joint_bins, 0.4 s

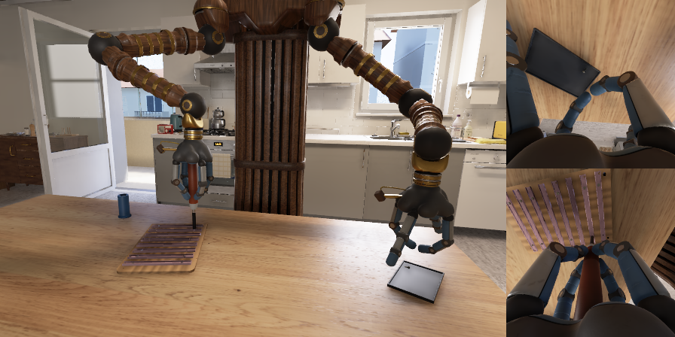R joints 41 80 -124 115 62 -66 -57, 527 -145 138, 3 -2 -100, -78 63 -4, 21, tips 0 -20 179, 21 -4 178, 3 21 177, -19 3 177. L joints 79 53 -101 86 53 -79 66, 587 513 51, 0 -1 -100, -62 -78 1, 4, tips 0 12 163, 146 0 157, 0 -12 163, -146 0 157. Torso joints 496. Base. Camera 1362 241 408, -96 -21 -20, -22 98 1

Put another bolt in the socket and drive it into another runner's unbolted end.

127 126 125 125 126 131 129 8 128 128 128 128 128 128 128 128 128 128 128 128 130 124 130 128 124 127 143 5 128 128 128 128 128 128 128 128 128 128 128 128 130 128 128 128
